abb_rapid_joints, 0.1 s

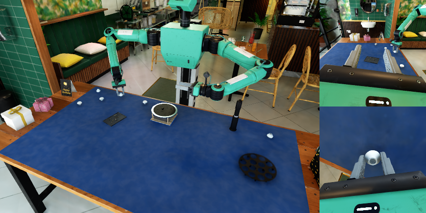R joints 84 89 -125 122 -110 53 -1, 337 -446 44, 0 9 -100, 63 -77 -7, 36. L joints 78 57 -87 94 -2 53 -108, 607 160 380, 0 -100 0, -99 0 -17, 52. Torso joints 676. Base. Camera 1598 478 915, -76 -34 -55, -40 91 0
T_ROB_R: MoveAbsJ [84.1,89.3,-124.6,122.4,-109.9,53.2,-1.2], vmax, fine, tool0;
T_ROB_R: g_MoveTo 35.6;
T_ROB_L: MoveAbsJ [77.6,57.1,-86.6,94.2,-2.1,52.9,-108.2], vmax, fine, tool0;
T_ROB_L: g_MoveTo 52.5;
Set_torso [675.6];
Set_base [0.0,0.0,0.0];

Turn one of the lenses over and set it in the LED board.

T_ROB_R: MoveAbsJ [86.2,91.6,-121.7,121.1,-95.3,52.5,-9.3], vmax, fine, tool0;
T_ROB_R: g_MoveTo 25.9;
T_ROB_L: MoveAbsJ [77.1,52.2,-87.7,94.5,-1.7,47.4,-109.8], vmax, fine, tool0;
Set_torso [674.4];
